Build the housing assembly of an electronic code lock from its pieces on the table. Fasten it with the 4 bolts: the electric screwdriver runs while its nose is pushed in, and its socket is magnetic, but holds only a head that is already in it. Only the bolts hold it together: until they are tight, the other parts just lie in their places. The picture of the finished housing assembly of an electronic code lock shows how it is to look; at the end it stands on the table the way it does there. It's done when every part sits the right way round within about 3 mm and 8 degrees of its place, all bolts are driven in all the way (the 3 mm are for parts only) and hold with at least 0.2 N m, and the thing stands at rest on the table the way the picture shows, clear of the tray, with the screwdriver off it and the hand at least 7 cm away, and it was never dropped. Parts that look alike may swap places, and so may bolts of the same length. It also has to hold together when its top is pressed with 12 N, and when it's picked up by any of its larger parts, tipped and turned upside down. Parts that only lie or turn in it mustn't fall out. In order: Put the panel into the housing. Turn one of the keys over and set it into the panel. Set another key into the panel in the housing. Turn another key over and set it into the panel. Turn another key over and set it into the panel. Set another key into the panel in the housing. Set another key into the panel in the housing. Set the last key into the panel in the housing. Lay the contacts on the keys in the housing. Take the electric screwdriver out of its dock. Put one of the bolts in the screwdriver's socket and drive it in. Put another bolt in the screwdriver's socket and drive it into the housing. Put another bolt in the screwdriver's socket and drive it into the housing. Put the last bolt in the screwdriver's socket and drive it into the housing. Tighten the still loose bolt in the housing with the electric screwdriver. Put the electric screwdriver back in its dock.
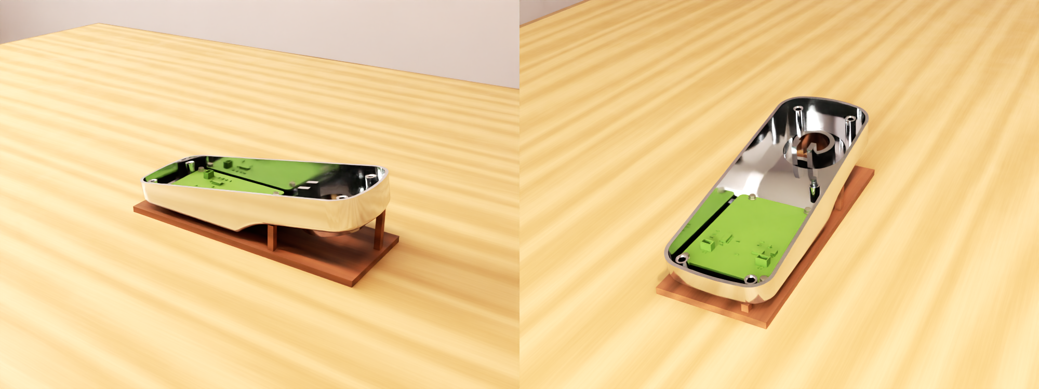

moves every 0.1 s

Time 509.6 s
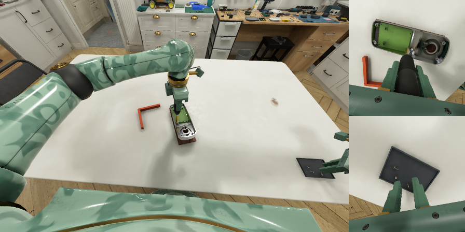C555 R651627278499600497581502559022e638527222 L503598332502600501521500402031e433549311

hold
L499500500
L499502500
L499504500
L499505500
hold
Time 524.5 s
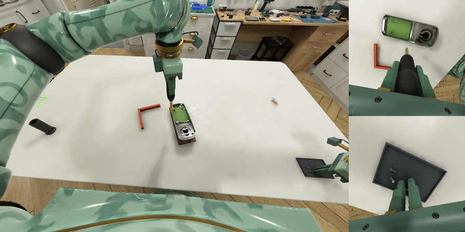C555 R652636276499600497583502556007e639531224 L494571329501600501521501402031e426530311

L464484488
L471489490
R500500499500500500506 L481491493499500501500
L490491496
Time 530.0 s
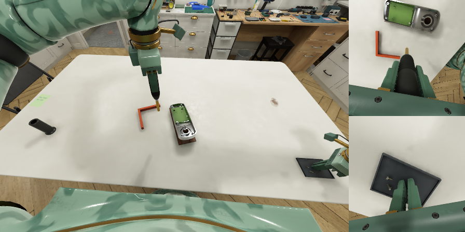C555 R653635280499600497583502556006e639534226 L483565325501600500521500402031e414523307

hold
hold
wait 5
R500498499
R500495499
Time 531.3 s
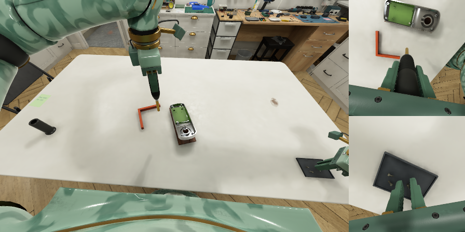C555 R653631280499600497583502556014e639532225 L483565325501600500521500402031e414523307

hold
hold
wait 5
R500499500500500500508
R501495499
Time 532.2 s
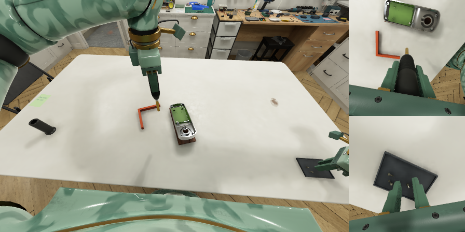C555 R653631280499600497583503556022e639532225 L483565325501600500521500402031e414523307

R501491498
R503489495
R505490492
R505494492
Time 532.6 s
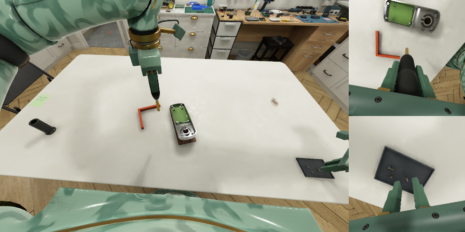C555 R654627278499600497583502556022e639529223 L483565325501600500521500402031e414523307

R503498494
R501501497
R500502499
hold
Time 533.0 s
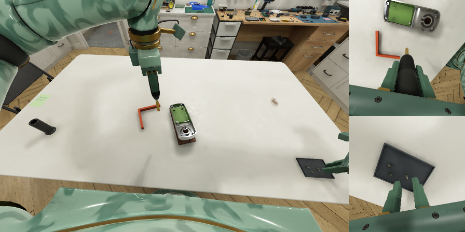C555 R655628277499600497583503556022e638528222 L483565325501600500521500402031e414523307

R500500499
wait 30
R501501499501501500497
R502505497501502499496
R502510495500503499500
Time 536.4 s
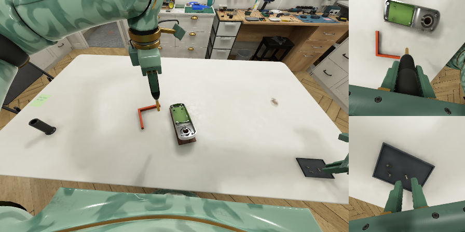C555 R655629277500600498584502555018e638528222 L483565325501600500521500402031e414523307

R501514496500503500497
R501514497500503500500
R500511498500502500497
R500507499
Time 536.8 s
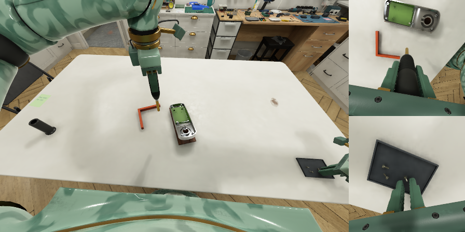C555 R656634276499600497586502552012e639531224 L483565325501600500521500402031e414523307

R500504499500500500497
hold
R500500500
hold
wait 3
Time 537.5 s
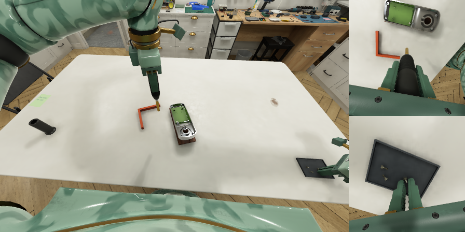C555 R656636276499600497586502552008e639532224 L483565325501600500521500402031e414523307

R500500500500500500497
hold
hold
hold
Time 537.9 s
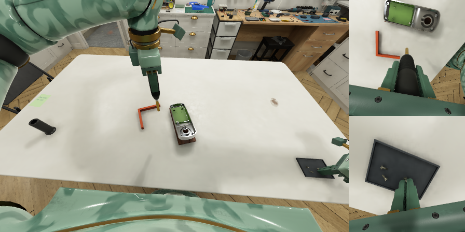C555 R656636276499600497586502552002e639532224 L483565325501600500521500402031e414523307

hold
R499500499500500500496
hold
hold
R500500499500500500509
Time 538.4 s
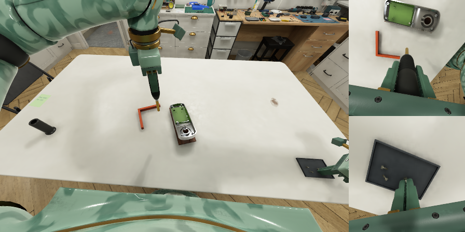C555 R656636276499600497586502552002e639532224 L483565325501600500521500402031e414523307

hold
hold
R500500500500500500509
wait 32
R500497499
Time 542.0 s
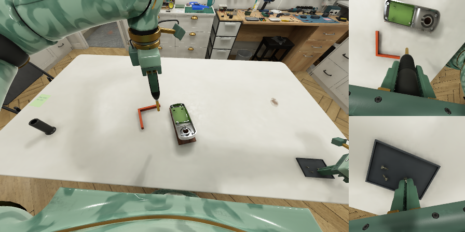C555 R656636276499600497586502552003e639532224 L483565325501600500521500402031e414523307

R500492499
R497483501500500501500
R490471503500500505500
R478466506499500509500
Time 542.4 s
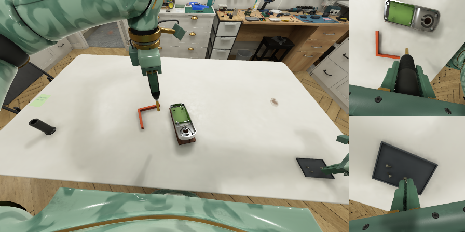C555 R654629276497600497586504552003e638528222 L483565325501600500521500402031e414523307

R463469510499500512500
R451476514498500514500
R446481516498500516500
R444485516498499518500e502512505
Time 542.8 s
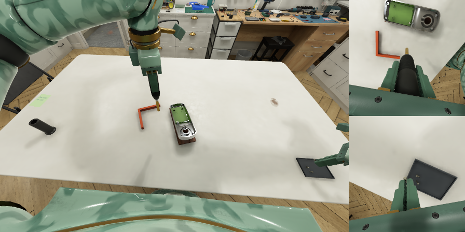C555 R636618281479598495583521551003e638525221 L483565325501600500521500402031e414523307

R443486517498499519500
R443486518498500519500
R441487517498499520500
R441488518500497521500
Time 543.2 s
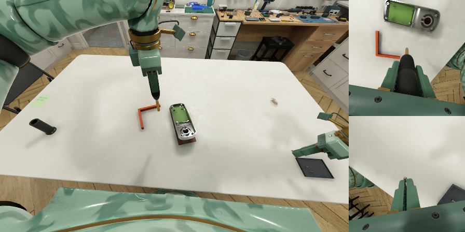C555 R613613288454589492574543551003e639532226 L483565326501600501521500402031e414524307

R441489518502494521500
R441489518504492521500
R441490518506491522500
R442491518508491522500
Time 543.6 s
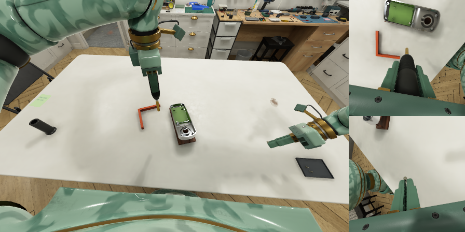C555 R588608295431572489553560560003e639542233 L483565326501600501521500402031e414524307

R442493517509491522500
R442493517511491521500
R443492518512492521500
R445491517513493520500
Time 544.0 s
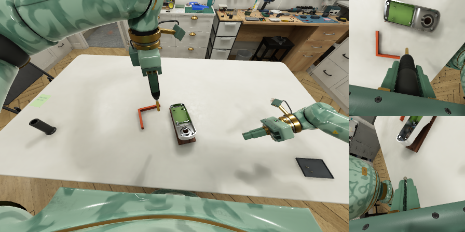C555 R565605302414550487525563574003e635555243 L483565326501600501521500402031e414524307

R445493516514493519500
R445494516515494518500
R444495516515495517500
R445495516515496515500e472541521
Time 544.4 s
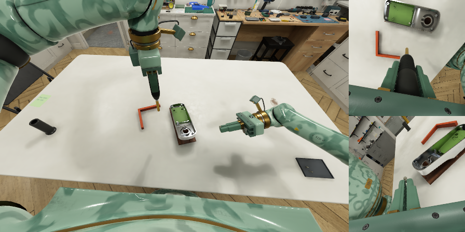C555 R542602308405528486502550587003e627570252 L483565326501600501521500402031e414524307

R446496517516497512500
R446498517516497508500
R446498516516498505500
R446499515515498502500
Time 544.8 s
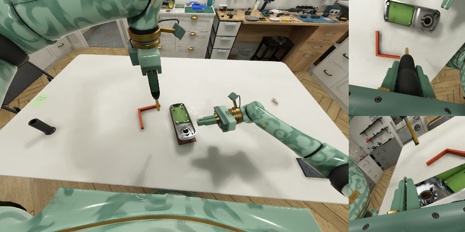C555 R519600314403518485491530595003e613583261 L483565325501600500521500402031e414523307

R446500516515498501500
R446501516514498501500
R446501515513499501500
R452501513510500501500
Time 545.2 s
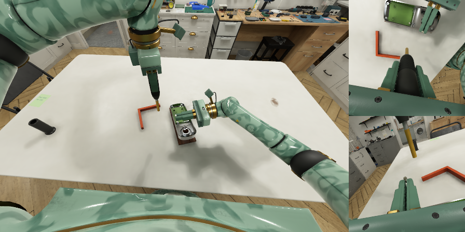C555 R497600320403518485487510599003e597589271 L483565325501600500521500402031e414523307

R462502509508500500500
R473503504505500500500
R482502500
R489500499
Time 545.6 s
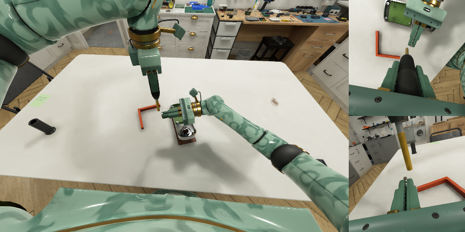C555 R485601322403518486487503599003e587591276 L483565325501600500521500402031e414523307

R494500498
hold
hold
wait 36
R499499501
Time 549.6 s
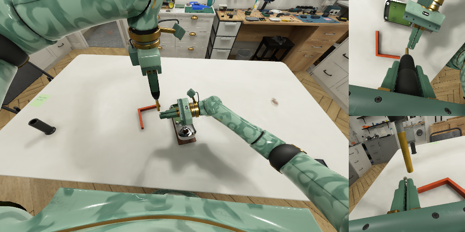C555 R483601322403519487487503599003e587591276 L483565325501600500521500402031e414523307

R498499504
R497498507
R497497507
R498498504
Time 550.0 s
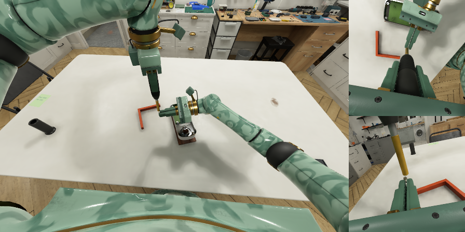C555 R482601324403519486487503599003e585590278 L483565325501600500521500402031e414523307

R499497501
R500496500
R500495499
R500496499
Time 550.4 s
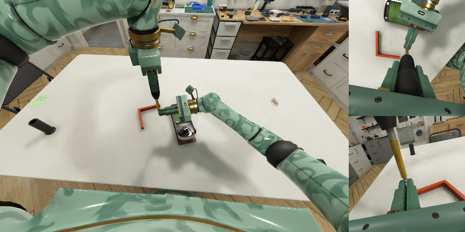C555 R482599325403519487487503599003e585590278 L483565325501600500521500402031e414523307

R500496500
R501495500
R501494500500500501500
R500494500500500502509
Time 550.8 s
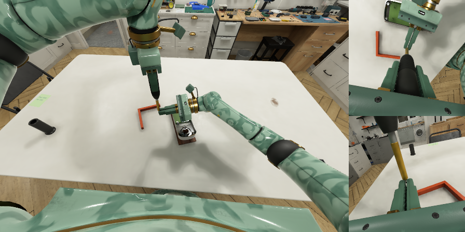C555 R482598325403519486487503599003e585589279 L483564325501600501521500402031e414523307

R500494500500500504500
R500494499500500505500
R500495499499500506500
R499495499499500507500
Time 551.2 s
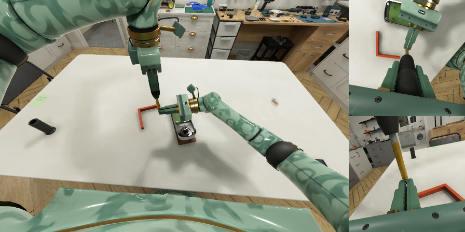C555 R482597325402514486487503599003e584591278 L483564325501600501521500402031e414523307

R499497499500500507500
R499497500500500506500
R499497500499500505500
R499497499499500505500
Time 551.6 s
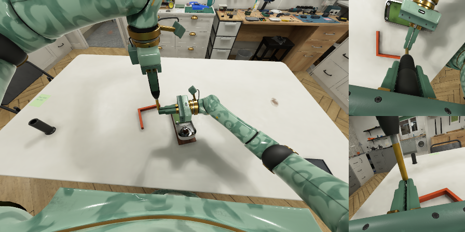C555 R482597325401506486486503599003e582593276 L483564325501600501521501402031e414523307

hold
R500498499
hold
hold
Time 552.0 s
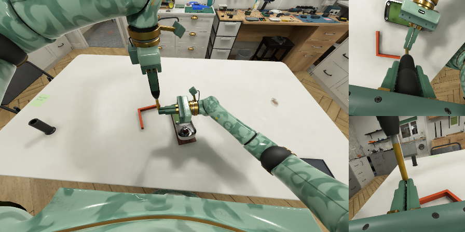C555 R482597325401503486486503599003e581594275 L483564325501600501521501402031e414523307

R500499499500500500500 L500498499500500500500
hold
R500499499 L500500499
hold
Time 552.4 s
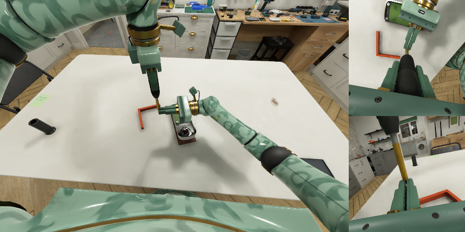C555 R482596325401504486487503599003e581594275 L483563325501600501521501402031e414522307

hold
hold
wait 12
R500500500
R500501500
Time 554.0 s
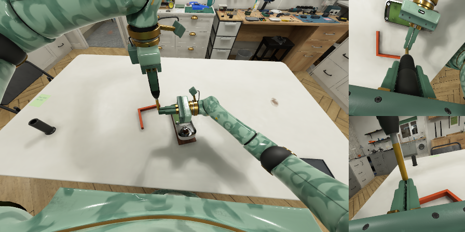C555 R482597325401503486486503599003e581594275 L483564325501600501521501402031e414522307

R500502500
R500502499
R500502499
R500502499500500499519
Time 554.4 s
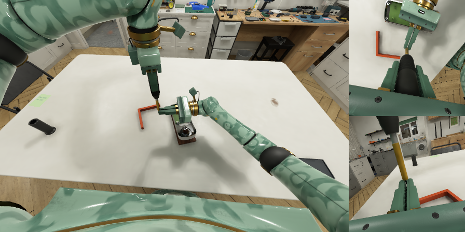C555 R482597325401503486486503599003e581594275 L483564325501600501521501402031e414523307

hold
hold
hold
hold
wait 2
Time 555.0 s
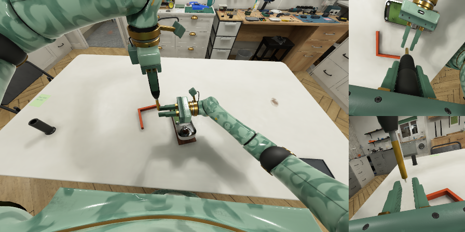C555 R482598325401504486486503599022e581594275 L483564325501600501521500402031e414523307

R502500500
R504501500
R507502500
R510503500
